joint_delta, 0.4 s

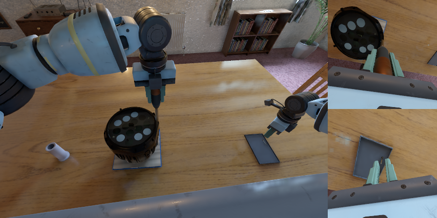R joints 73 74 -78 85 82 -68 -20, 424 -536 63, -1 0 -100, 53 -85 0, 16. L joints 112 8 -85 84 93 -96 76, 473 -23 308, 1 0 -100, 0 -100 0, 30. Torso joints 472. Base. Camera 146 -10 629, 65 -8 -75, -12 -99 0

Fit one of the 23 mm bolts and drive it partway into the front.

R500500500501500500500500 L500506502512499500505471
